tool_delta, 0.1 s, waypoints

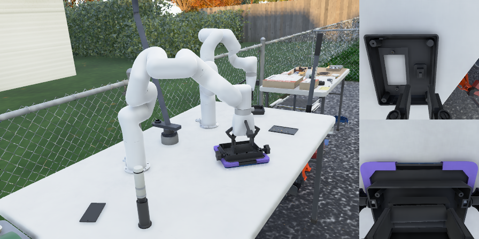R 264 588 1320, 0 100 0, -99 0 -14, 79. L 474 570 2083, -1 100 1, 18 0 98, 26. Camera 677, -2 32 95, 100 7 0

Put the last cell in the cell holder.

R501502506499501500490 L500500500500500500501
